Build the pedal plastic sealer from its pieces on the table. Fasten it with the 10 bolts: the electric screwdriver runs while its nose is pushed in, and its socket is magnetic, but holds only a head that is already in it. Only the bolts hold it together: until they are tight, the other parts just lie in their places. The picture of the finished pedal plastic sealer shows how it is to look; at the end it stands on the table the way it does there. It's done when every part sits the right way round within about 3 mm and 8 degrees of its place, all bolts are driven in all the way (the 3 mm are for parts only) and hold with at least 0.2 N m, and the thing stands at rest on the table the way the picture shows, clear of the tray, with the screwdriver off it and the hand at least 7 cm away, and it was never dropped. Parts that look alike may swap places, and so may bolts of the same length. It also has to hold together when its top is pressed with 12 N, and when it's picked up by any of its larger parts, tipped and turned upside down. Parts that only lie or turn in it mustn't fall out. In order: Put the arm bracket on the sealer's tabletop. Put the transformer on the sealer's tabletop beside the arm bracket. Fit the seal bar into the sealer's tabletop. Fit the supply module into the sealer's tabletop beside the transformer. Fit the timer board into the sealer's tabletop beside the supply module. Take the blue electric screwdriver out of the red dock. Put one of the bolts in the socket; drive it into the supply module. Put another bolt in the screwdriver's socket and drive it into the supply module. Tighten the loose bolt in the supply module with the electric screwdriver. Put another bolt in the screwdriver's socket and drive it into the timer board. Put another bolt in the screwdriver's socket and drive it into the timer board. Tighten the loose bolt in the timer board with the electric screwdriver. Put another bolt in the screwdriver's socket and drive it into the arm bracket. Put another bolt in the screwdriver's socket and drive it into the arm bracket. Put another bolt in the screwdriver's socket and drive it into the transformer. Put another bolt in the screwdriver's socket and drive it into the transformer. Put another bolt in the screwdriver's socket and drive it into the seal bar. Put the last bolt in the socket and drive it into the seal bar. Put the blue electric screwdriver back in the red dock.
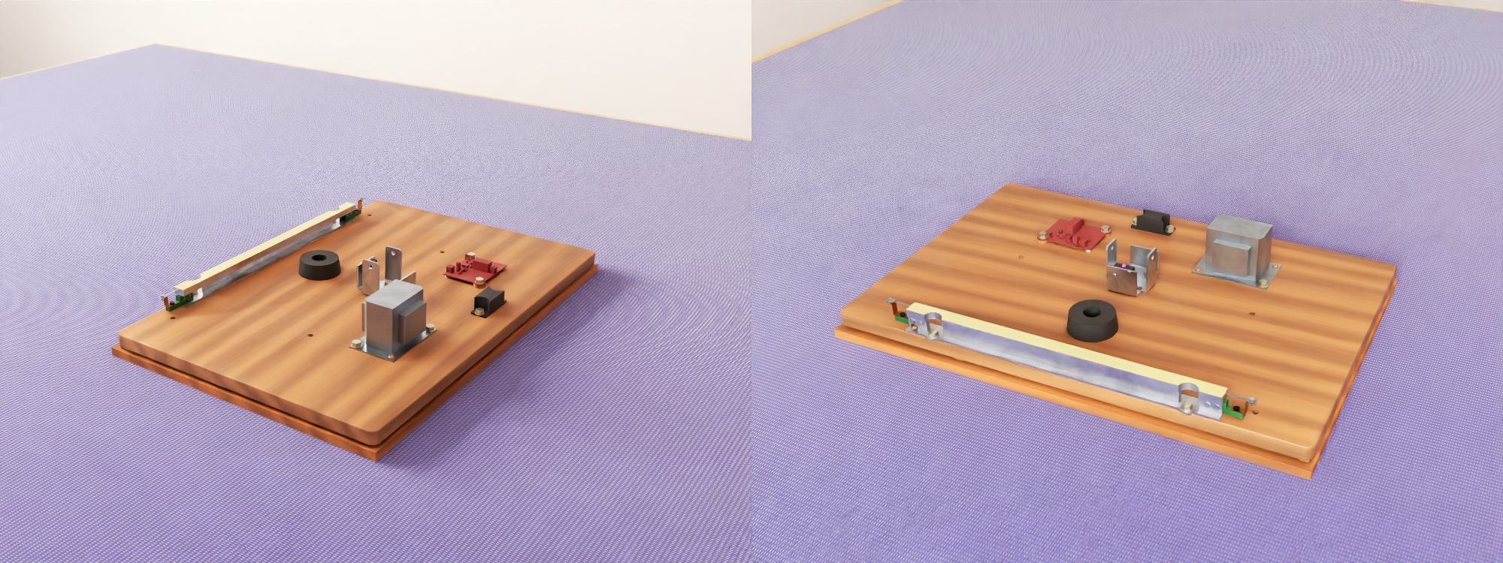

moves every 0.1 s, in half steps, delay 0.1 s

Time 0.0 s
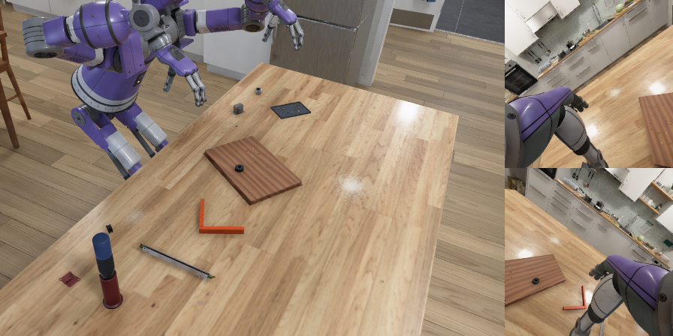C538 R462648525500600500591499458096t515488623i521606624m504606625r487607622e367619536 L534640611500600500409500542096t515512623i521394624m504394625r487393622e510643677

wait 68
R500498500 L500498500
R498488501 L498488501
R498472501e499480498 L498470501e496474500
R498456501499500498500e498462496 L498454501499500498500
R500446500e496446497 L498444501
R500446500e499444498 L500448500
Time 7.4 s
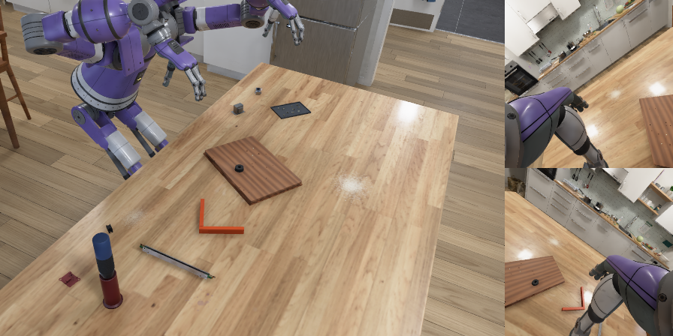C538 R462641525501600499591499458096t515488623i521606624m504606625r487607622e367613536 L533633612501600500409501542096t515512623i521394624m504394625r487393622e509635677

R502450499e501446497 L502452499
R502462499e500456496 L502464499
R502482499501500502500 L502482499501500502500e498486492
L502498499
L502504499
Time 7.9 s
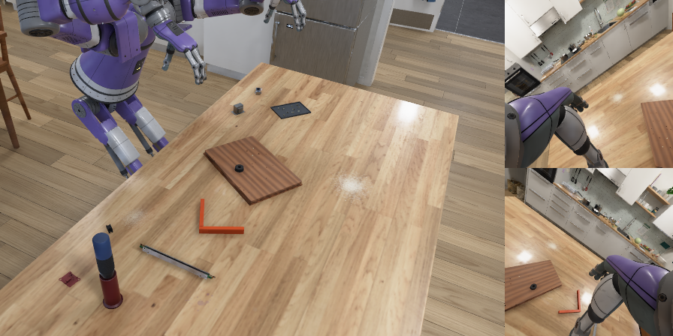C538 R462631525500600500591500458096t515488623i521606624m504606625r487607622e368603536 L533624612500600500409500542096t515512623i521394624m504394625r487393622e508628676

R500500500
hold
hold
hold
hold
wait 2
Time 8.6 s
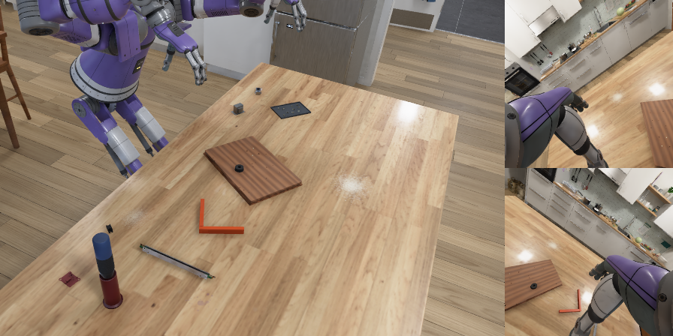C538 R462632525500600500591500458096t515488623i521606624m504606625r487607622e368603536 L534624612500600500409500542096t515512623i521394624m504394625r487393622e508628676

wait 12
R499500498
R495500494500502500500
R487498488501504497500
R477498482501506497500
R469500475503508496500
R464502469504510498500
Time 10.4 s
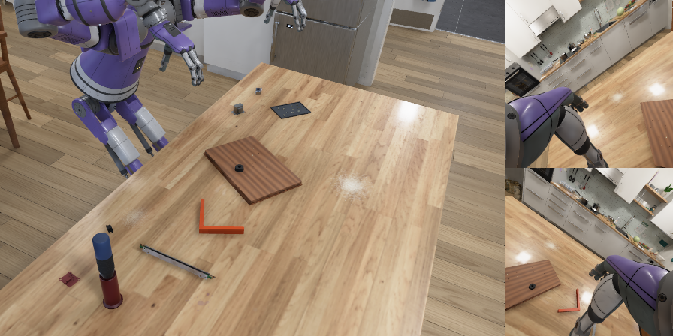C538 R459631522502600500589499455096t515488623i521606624m504606625r487607622e364608535 L534624612500600500409500542096t515512623i521394624m504394625r487393622e508628676

R459504469505512497500e472534494
R459508467505512497500
R458512470507512496500e473546491
R460518471509510495500
R468522476509508495500e486558489
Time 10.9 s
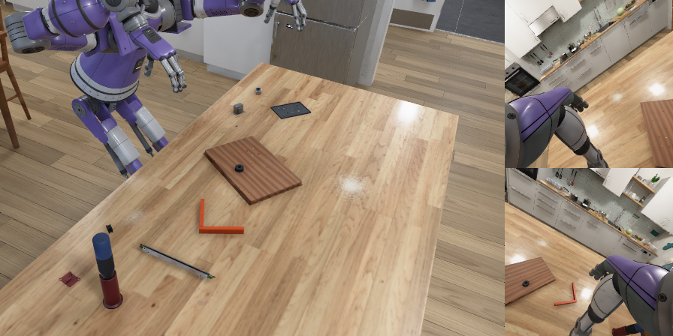C538 R448633514506600506584498446096t515488623i521606624m504606625r487607622e358620532 L534624612500600500409500542096t515512623i521394624m504394625r487393622e508627676

R477526481510506497500
R485526488508504498500e506556486
R497524495509500500500e519558479
R508524503507498501500e529554478
R518518509505494502500e539548480
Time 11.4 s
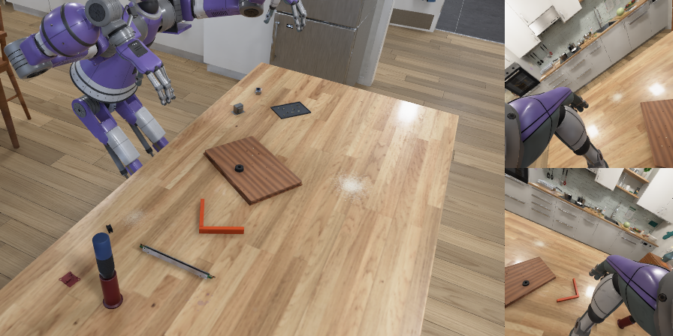C538 R445639511509599514582500443096t515488623i521606624m504606625r487607622e360635528 L534624612500600500409500542096t515512623i521394624m504394625r487393622e508628676

R526512516501492502500e548542480
R533502521499490503500e555530481
R535498525496490505500e559520483 Le501504497
R539490527493490504500e560508485
R537484528491490505500e561502487
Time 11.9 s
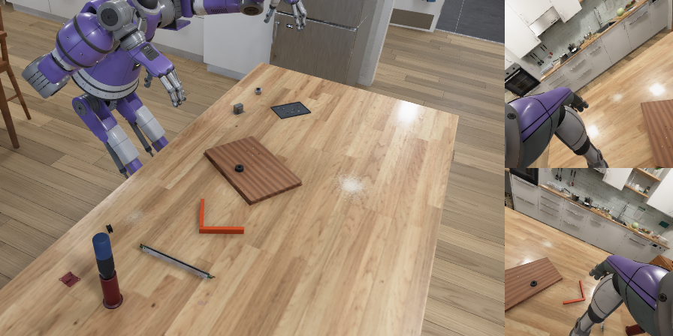C538 R452641516506599514586502449096t515488623i521606624m504606625r487607622e374642523 L534624612500600500409500542096t515512623i521394624m504394625r487393622e508628676

R532476528491490505500e557492489
R530474527488492504500
R524474526488494504500e543484496
R523474522490494503500
R516480519490494503500e524480499
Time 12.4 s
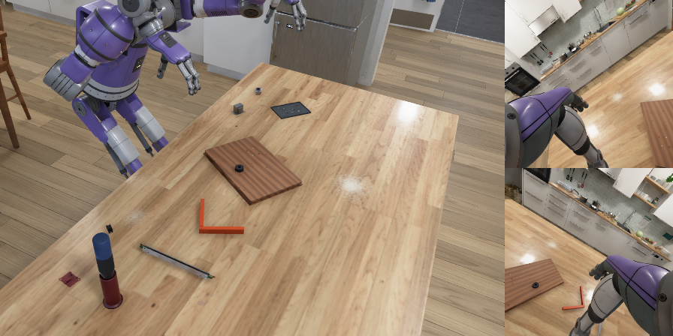C538 R460634523502600505590501455096t515488623i521606624m504606625r487607622e387639522 L534624612500600500409500542096t515512623i521394624m504394625r487393622e508628676

R512488514492496502500
R507486510494498501500
R505492504
hold
hold
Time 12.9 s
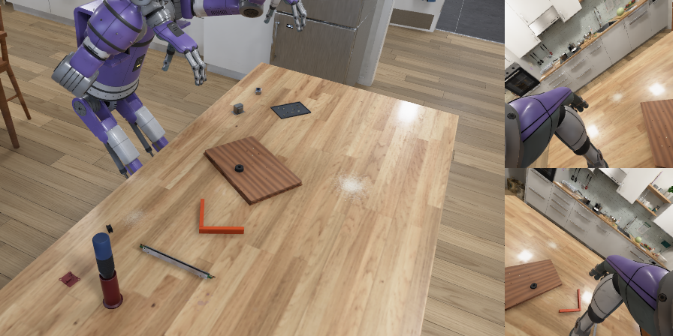C538 R462632525500600500591500458096t515488623i521606624m504606625r487607622e391637522 L534624612500600500409500542096t515512623i521394624m504394625r487393622e508628675

hold
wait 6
Re491494500
R498500501
hold
hold
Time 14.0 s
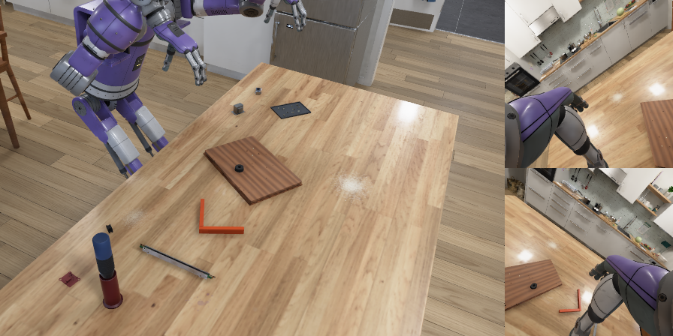C538 R462632525500600500591500458096t515488623i521606624m504606625r487607622e389636522 L534624612500600500409500542096t515512623i521394624m504394625r487393622e508628676

hold
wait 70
Li501500500r500505501
Lm501500500r500528499
Li502500500m502500500r501560478
Lr502558452
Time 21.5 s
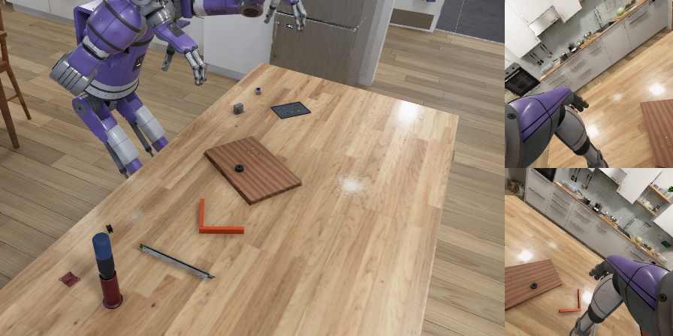C538 R462632525500600500591500458096t515488623i521606624m504606625r487607622e389636522 L534624612500600500409500542096t515512623i522394624m505394625r487412622e508628676

Lr504534448
Lr502508471
Lr500501491
Lr500500496
hold
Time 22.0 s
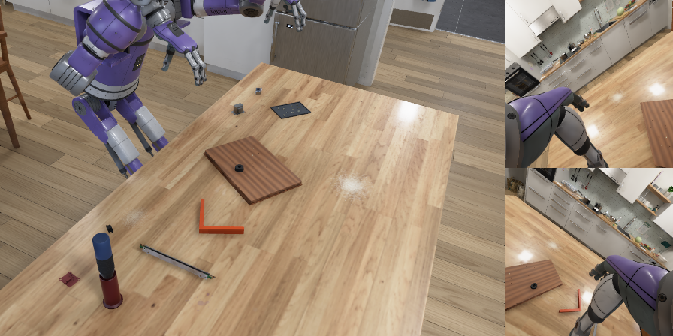C538 R462632525500600500591500458096t515488623i521606624m504606625r487607622e389636522 L534624612500600500409500542096t515512623i523394624m506394625r490460570e508628676

hold
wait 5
Lt500498500i501505501m500502500
L498506505500496500500t500493501i501510501m500507500e501498511
L497516513500490500500t500488501i500514501m500512500
L497530529500482500500t500486501i500512500m500512500e505504540
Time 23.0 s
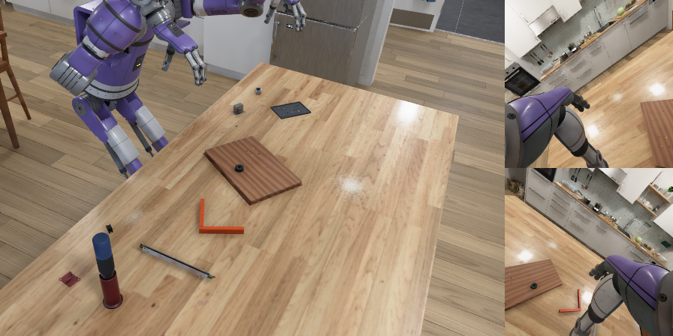C538 R462632525500600500591500458096t515488623i521606624m504606625r487607622e389636522 L533625612500600500409500541092t515508624i524403626m506398625r490460566e508628677

L495546543500474500500t500488500i500511500m500512500e505506558
L494556555500466500500t500488500i500511500m500512500e502502571
Re500502500 L493568562500460500500t500494500i500505500m500512500e500504574
R500500500 L492574567501454502500t500494500i500505500m500505500e496500576
L488574569501454502500t500496500m500504500e491496570
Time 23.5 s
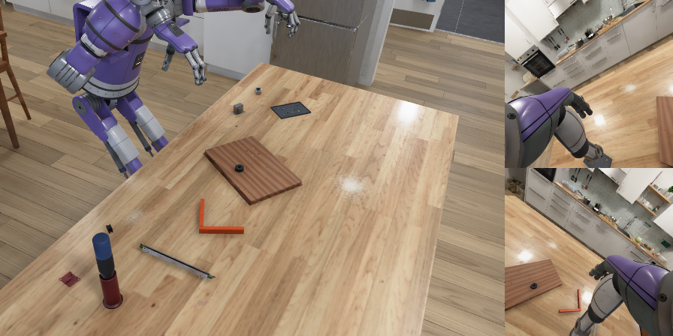C538 R462632525500600500591500458096t515488623i521606624m504606625r487607622e389636522 L532639625501600500401501513057t515490624i524418626m506418625r490460566e509629695

R500496500499498498500e498500501 L488570569500454500500t500496500e489492566
L487574572500454500500t500495500i500503500m500504500r500500499e485492564
Re506510499 L487582572501454502500t501486498i499508499m500508498r500500497e486500556
L490572568500454500500t500499500i500500499m501500500r500499500e484496548
Re506506499 L490576568501454502500t500503500i500497500r500500501e488504542
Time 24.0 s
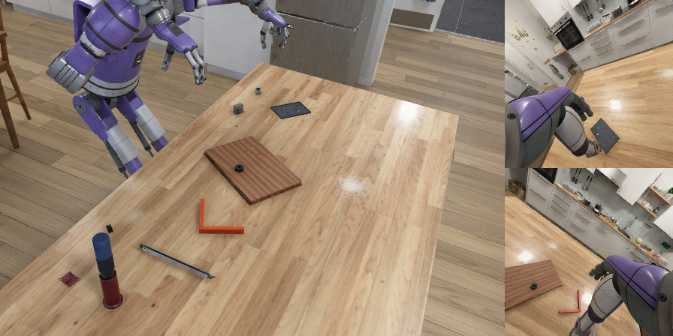C538 R462632525501600500591499458096t515488623i521606624m504606625r487607622e388635522 L529659643501600500404501472039t516479624i523425625m506425624r490460565e505629711

L491568565500454500500m500496501e488502538
L491580570501454502500e489514535
L494568568500454500500e486506534
Re499498498 L491576570501454502500e487502531
L487574567500454500500e487492527
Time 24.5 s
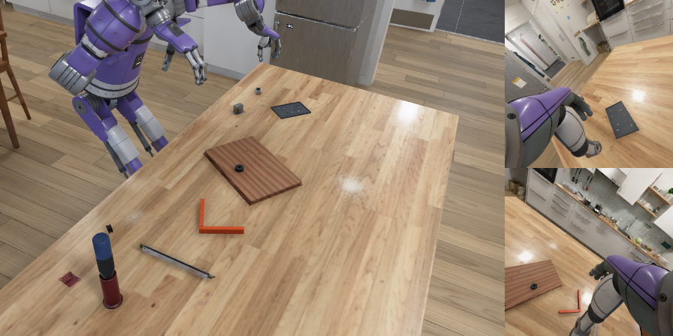C538 R462631525501600500591499458096t515488623i521606624m504606625r487607622e388635522 L527677661500600500423500436049t515485624i524420625m506421625r490460566e502629720

Re504506500 L485578568500454500500e486494525
L492570567500454500500e487494522
Re504504498 L491578570501454502500
L491576570500454500500e489530526
L490574568502456499500
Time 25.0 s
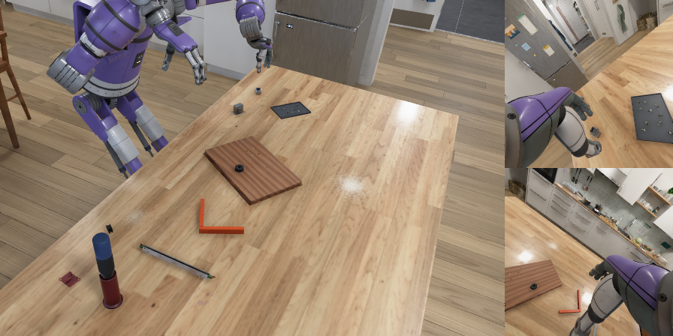C538 R462632525500600500591499458096t515488623i521606624m504606625r487607622e389636522 L524698679500600500456500410049t515485624i524420625m506421625r490460566e498633727

L492568567500454500500
L492566563501460502500
L492558554500466500500
L493542539500474500500
L494530528500482500500
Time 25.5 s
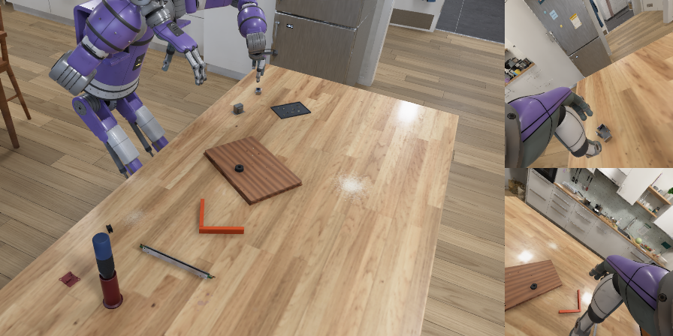C538 R462632525501600500591499458096t515488623i521606624m504606625r487607622e389636522 L522715694500600500490500401049t515485624i524420625m506421625r490460566e495639733

L498514514
L500504504502498499500
L500500500
hold
hold
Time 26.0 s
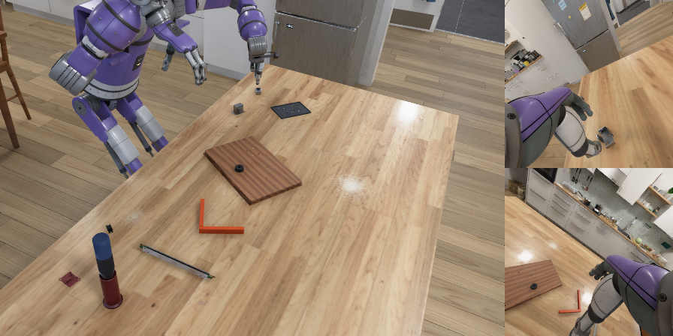C538 R462632525501600500591499458096t515488623i521606624m504606625r487607622e389636522 L521717697500600501495501400049t515485624i524420625m506421625r490460566e494640734

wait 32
L501500497498502501500
L503498489496506505500
L504494478493514508500
L508492467489522510500e501508497
L509488457486530512500
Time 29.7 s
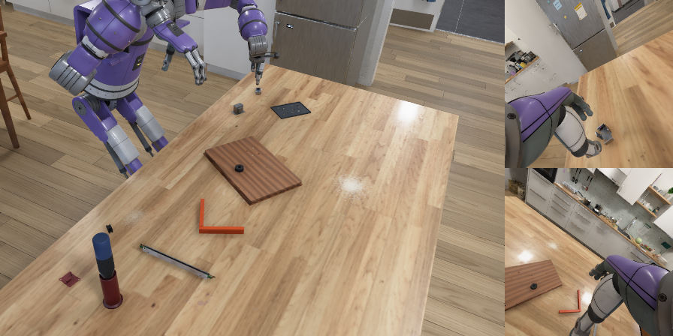C538 R462632525501600500591499458096t515488623i521606624m504606625r487607622e389636522 L522716694496600497489497401049t515485624i524420625m506421625r490460566e495641733

L511484447482538514500e501514497
R500502500 L513478437480548514500e501516497
Re504504500 L513470433479554515500e501518497
L515462432478560514500e501516497
L513458433477566512500e502518499
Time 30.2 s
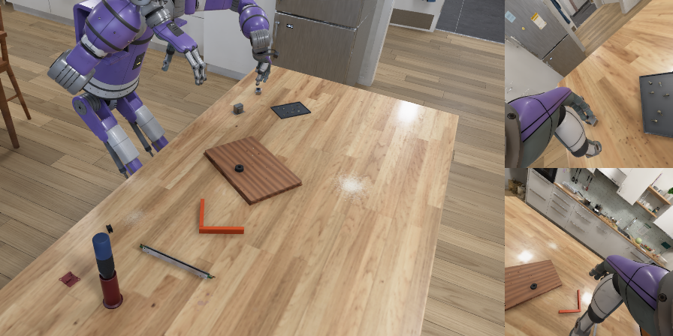C538 R462632525501600500591499458096t515488623i521606624m504606625r487607622e389636522 L524711678480597486453478415049t515485624i524420625m506421625r490460566e495644732

Re500498500 L514450435477570507500e500518500
L516442438477574503500e498520501
L517436446479576499500e496520500
L517438458483574493500e496522502
L518436469485572488500e495520503
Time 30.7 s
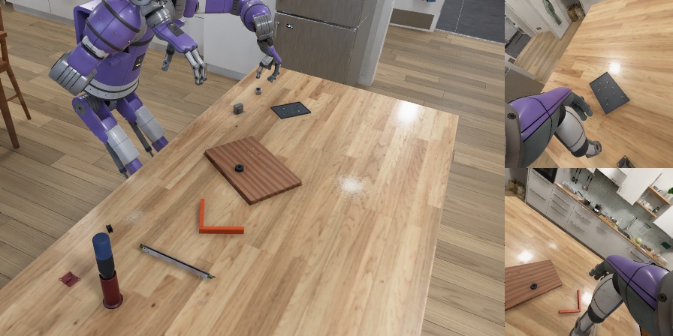C538 R462631525501600500591499458096t515488623i521606624m504606625r487607622e389636522 L528696663466593486414463465049t515485624i524420625m506421625r490460566e495649731

L518434477487570484500e493522504
L522432486490566480500e493518504
L522438495494560479500e493520504
L521440502494554476500e492520506
L520444508496550475500e490516507
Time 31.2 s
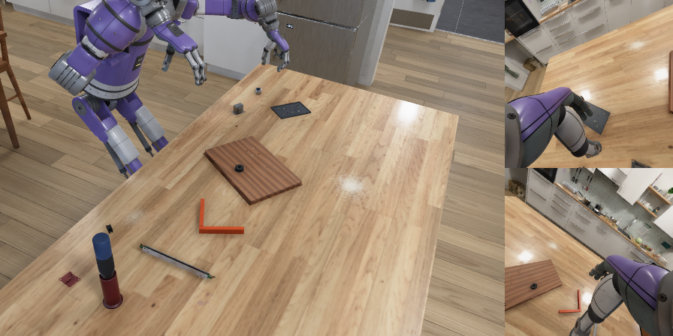C538 R462632525501600500591499458096t515488623i521606624m504606625r487607622e389636522 L533679659476597496405478523049t515485624i524420625m506421625r490460566e494654732

L517452511499542476500e492516506
L518456513500536478500e493512504
L514466513501528479500e493512504
L511474512503520483500
L507484510501514488500e496506502
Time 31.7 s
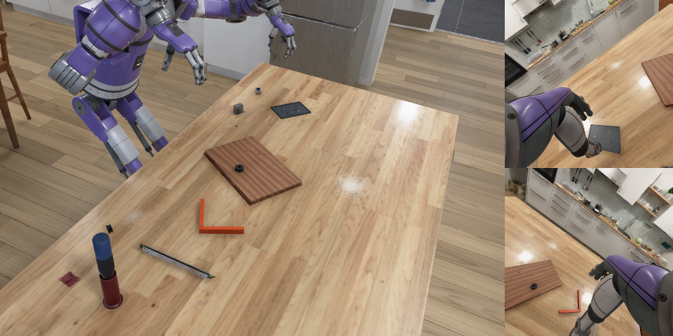C538 R462632525501600500591499458096t515488623i521606624m504606625r487607622e389636522 L538668662496600499415497553049t515485624i524420625m506421625r490460566e492657734

L505488506501508493500
hold
hold
hold
hold
hold
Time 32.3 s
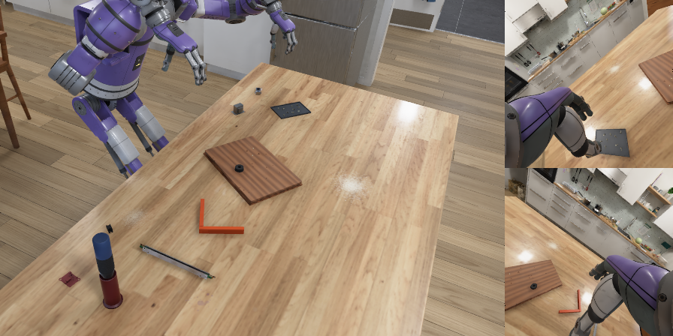C538 R462632525501600500591499458096t515488623i521606624m504606625r487607622e389636522 L539666663500600500418500557049t515485624i524420625m506421625r490460566e491658734

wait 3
B500499500
B501495500
B501489500
B502482500
B503475500
B504470500
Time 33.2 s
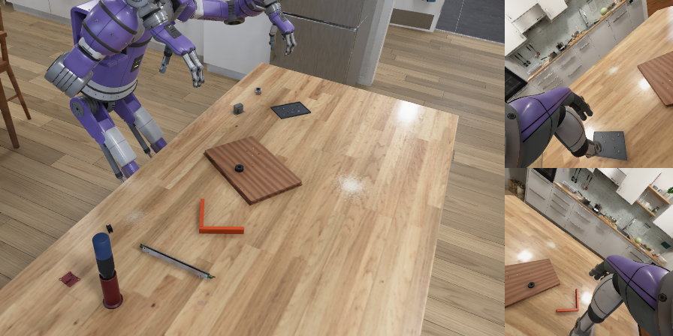C538 R460632519501600499591499458096t515488623i521606624m504606625r487607622e387636515 L537666657500600500418500557049t515485624i524420625m506421625r490460566e489658728

L501500497 B504466500
B504465500
B504465499
B504467499
B504470500
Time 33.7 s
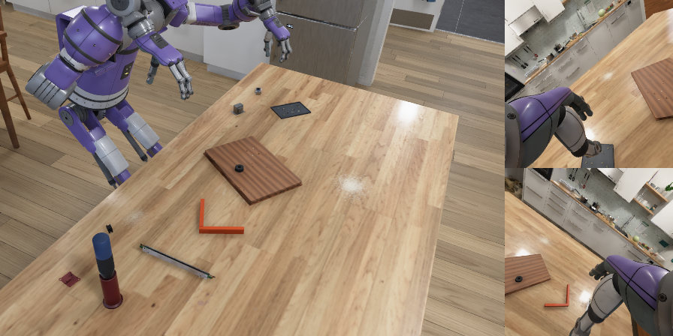C538 R454632501501600500591499458096t515488623i521606624m504606625r487607622e381636498 L532666639500600500418500557049t515485624i524420625m506421625r490460566e484658710

B503475500
B502481500
B502488500
hold
hold
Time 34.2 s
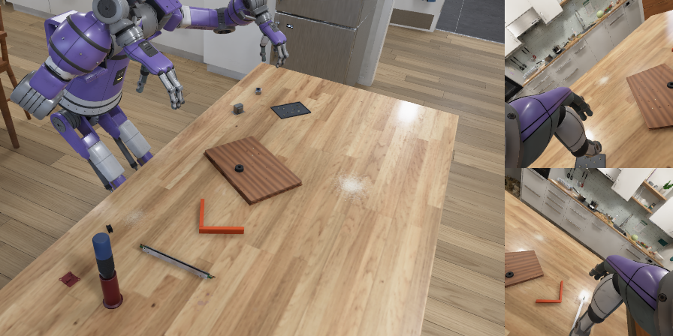C538 R451632493501600500591499458096t515488623i521606624m504606625r487607622e378636490 L529666631500600501418500557049t515485624i524420625m506421625r490460566e481658702

hold
hold
hold
hold
hold
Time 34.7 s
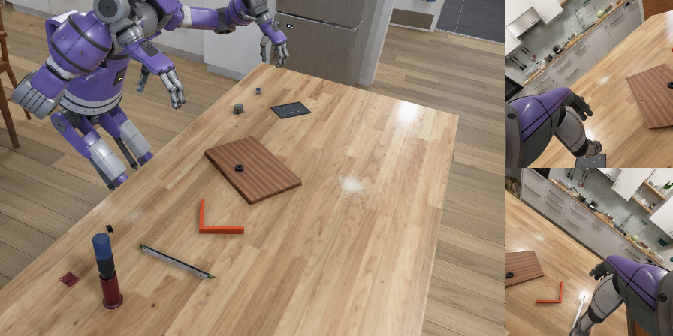C538 R452632493501600500591499458096t515488623i521606624m504606625r487607622e378636490 L529666631500600500418500557049t515485624i524420625m506421625r490460566e481658702

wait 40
Lt500502501i500497501m500502499
Lt500509501i498490501m499516491
Lt500518501i495483501m499529475
Lt500523499i493482499m500530459
Lt500518498i494485497m501519464
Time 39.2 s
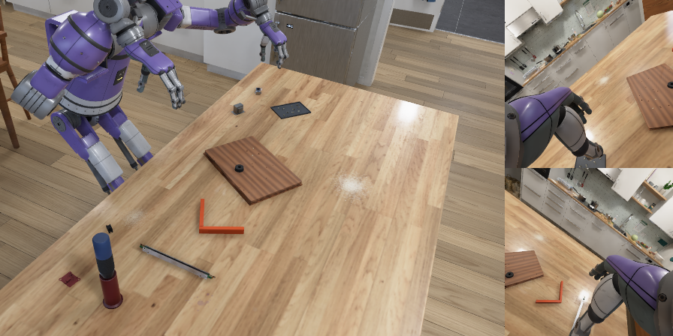C538 R452632493501600500591499458096t515488623i521606624m504606625r487607622e378636490 L529666631500600500418500557059t515499626i520405627m505445608r490460566e481658702

hold
hold
Lm500500495
Lm500500495
hold
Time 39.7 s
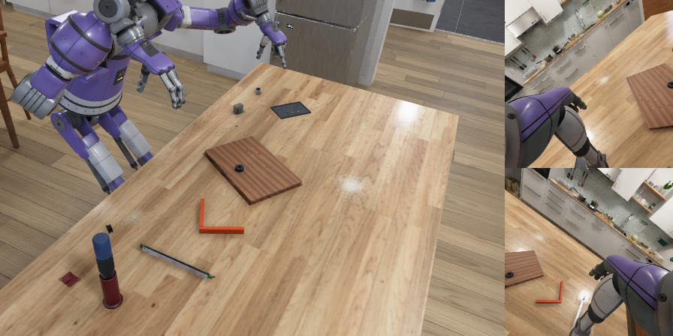C538 R452632493501600500591499458096t515488623i521606624m504606625r487607622e378636490 L529666631500600500418500557071t515512623i516395624m506457577r490460566e481658702

hold
hold
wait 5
L499502503500502500500t500490501i500504501
L499506507500508500500t500485501i500510501
L499512516500518500500t500485501i500511501
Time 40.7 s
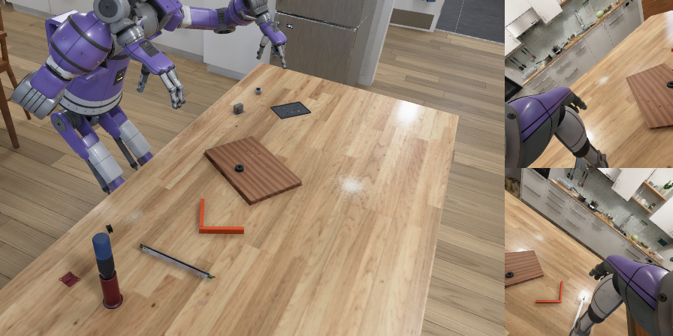C538 R452632493501600500591499458096t515488623i521606624m504606625r487607622e378636490 L529667632500600500419500559060t515503624i516400625m506457574r490460566e481658703

L498520528500530500500t499487500i499513500
L497526538500542500500t499487500i499513500
L495534547500550500500t500488500i500513500
L495538552500556500500t500494500i500511500
L496540554500560500500t500497500i500505500
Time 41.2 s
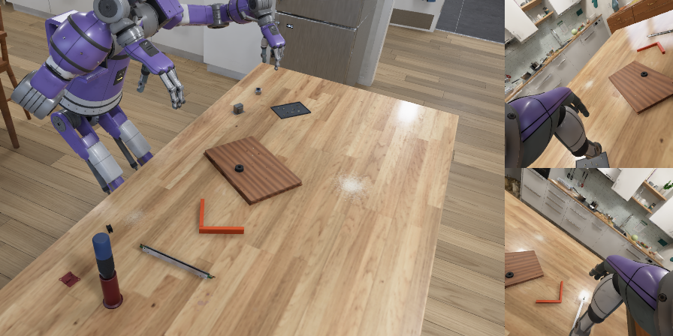C538 R452632493501600500591499458096t515488623i521606624m504606625r487607622e378636490 L528674642500600501447500585031t515485624i515420625m506457574r490460566e472656713

L496540554498560501500t500502500i500501500
L495542556501560502500t501493499i501508499m500500499r500500499
L493542557501560502500t502481497i502519497m500500497r500500497
L492540551500560500500t502471493i503528493m500500497
L492542549500560500500t499505501i499494501m500500501r500500501
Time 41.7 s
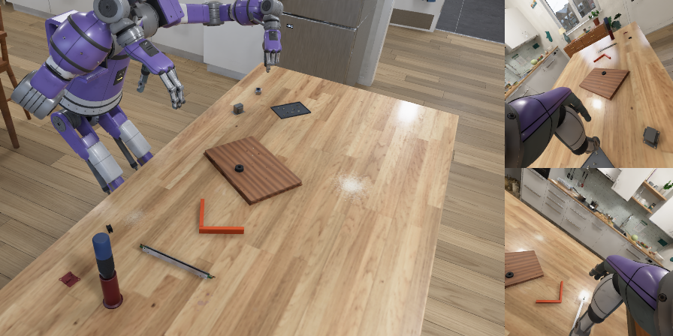C538 R452632493501600500591499458096t515488623i521606624m504606625r487607622e378636490 L527684656500600500498500600004t516468622i517440622m506457571r490460564e469657715

L494542550502560499500i498484503
L495540552502560499500
L494538555503560501500
L493540553503560501500e520498481
L492540551503562501500e520484487
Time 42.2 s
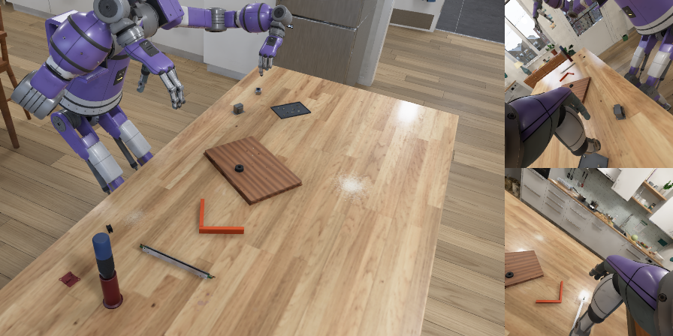C538 R452632493501600500591499458096t515488623i521606624m504606625r487607622e378636490 L525695669500600499549501587027t514483624i515424625m506457574r490460566e473661710

L493538553502560499500e520478490
L494540555502560499500e519480488
L497540555502560499500e517480489
L496542554502558499500e517482489
L495540552502558499500e513480491
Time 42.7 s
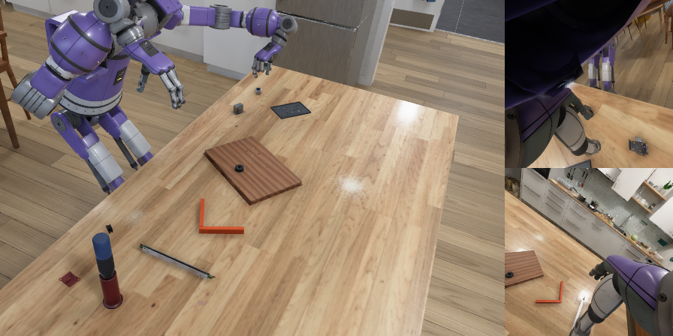C538 R452632493500600500591499458096t515488623i521606624m504606625r487607622e378636490 L524706683500600500586500550027t514483624i515424625m506457574r490460566e478656707

L493538553502560499500e511478495
L494536550502556499500
L496530545500548500500e504496498
L496524536500540500500
L498518523502526499500
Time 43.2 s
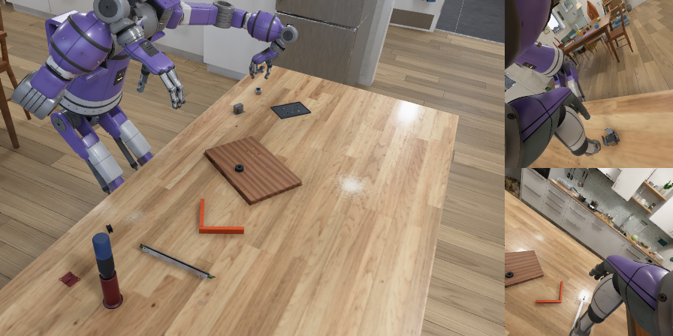C538 R452632493501600500591499458096t515488623i521606624m504606625r487607622e378636490 L523714695500600499600500507027t514483624i515424625m506457574r490460566e479653706

L500512513502516499500
hold
L500500500500502500500
hold
hold
hold
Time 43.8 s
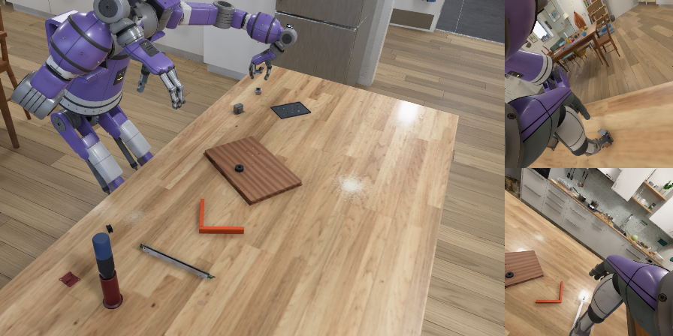C538 R452632493501600500591499458096t515488623i521606624m504606625r487607622e378636490 L523715697500600500600500499027t514483624i515424625m506457574r490460566e479653706

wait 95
L500508500
L500516500
L500528500
L501536497
L501542497500502500500
